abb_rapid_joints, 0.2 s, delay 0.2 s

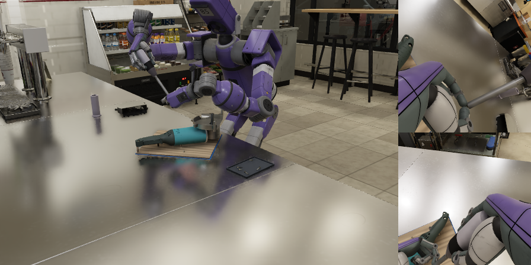R joints 121 34 -49 94 77 -99 83, 570 -77 311, -15 56 -81, 91 -24 -33, 29, tips 16 23 124, 24 67 125, 6 68 125, -10 43 55. L joints 76 24 -23 95 87 -78 60, 536 2 179, -45 -86 -23, -84 33 43, 0, tips 17 -36 107, 19 -53 108, 7 -45 63, -10 -43 56. Torso joints 308. Base. Camera 1630 1075 572, -72 -60 -34, -63 77 -2
T_ROB_R: MoveAbsJ [120.6,34.0,-49.0,94.2,77.2,-99.4,83.0], vmax, fine, tool0;
T_ROB_R: g_MoveTo 29.3;
T_ROB_R: Set_thumb [15.7,23.3,124.3];
T_ROB_R: Set_index [23.6,67.3,125.3];
T_ROB_R: Set_middle [6.2,67.9,124.9];
T_ROB_R: Set_ring [-10.0,43.2,55.3];
T_ROB_L: MoveAbsJ [76.0,24.3,-23.1,94.9,87.2,-78.1,60.0], vmax, fine, tool0;
T_ROB_L: g_MoveTo 0.0;
T_ROB_L: Set_thumb [17.3,-36.2,106.6];
T_ROB_L: Set_index [19.0,-53.5,108.4];
T_ROB_L: Set_middle [6.6,-44.8,62.8];
T_ROB_L: Set_ring [-10.0,-43.3,55.8];
Set_torso [307.6];
Set_base [0.0,0.0,0.0];

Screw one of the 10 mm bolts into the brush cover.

T_ROB_R: MoveAbsJ [120.3,34.2,-48.8,94.6,77.5,-99.2,83.4], vmax, fine, tool0;
T_ROB_R: g_MoveTo 14.6;
T_ROB_R: Set_thumb [18.6,53.1,114.3];
T_ROB_R: Set_index [21.3,50.6,120.2];
T_ROB_R: Set_middle [6.1,53.7,119.4];
T_ROB_L: MoveAbsJ [76.1,24.3,-23.1,95.0,87.1,-78.1,60.1], vmax, fine, tool0;
T_ROB_L: g_MoveTo 9.3;
T_ROB_L: Set_thumb [17.2,-30.2,106.5];
T_ROB_L: Set_index [17.0,-66.5,107.4];
T_ROB_L: Set_middle [6.6,-43.8,71.3];
T_ROB_L: Set_ring [-10.0,-41.2,63.0];
